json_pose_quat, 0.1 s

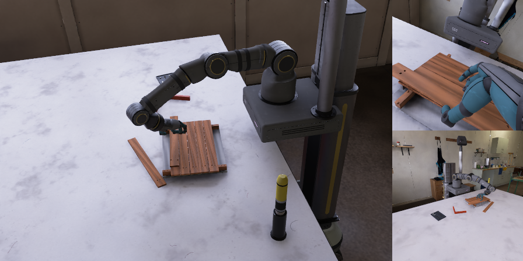R 480 59 827, -7 -43 -90, -100 10 3, 40, tips 14 4 98, 12 77 100, 6 37 62. Base. Camera 545 1378 1802, -9 -80 -59, -99 16 -6
{"arm": {"position": [0.480, 0.059, 0.827], "rotation": [0.173, 0.658, -0.720, 0.139], "gripper": 0.040, "thumb": [0.014, 0.004, 0.098], "index": [0.012, 0.077, 0.100], "middle": [0.006, 0.037, 0.062]}, "base": [0.000, 0.000, 0.000]}

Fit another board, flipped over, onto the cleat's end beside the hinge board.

{"arm": {"gripper": 0.059, "thumb": [0.014, -0.009, 0.104], "index": [0.013, 0.088, 0.104]}}
